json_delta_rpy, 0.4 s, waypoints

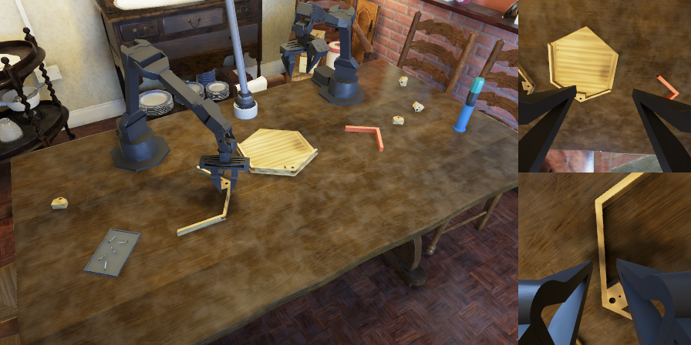R 440 -289 811, 18 -11 -98, -53 -84 -1, 28. L 278 72 1052, -3 -2 -100, 0 100 -2, 66. Camera 1238 -594 1619, -66 35 -66, 47 88 0

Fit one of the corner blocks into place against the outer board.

{"right": {"position": {"x": 2.2, "y": 2.2, "z": -32.8}, "rotation": {"roll": -0.1, "pitch": 0.4, "yaw": -0.1}}, "left": {"position": {"x": 0.0, "y": 0.0, "z": 0.1}}}
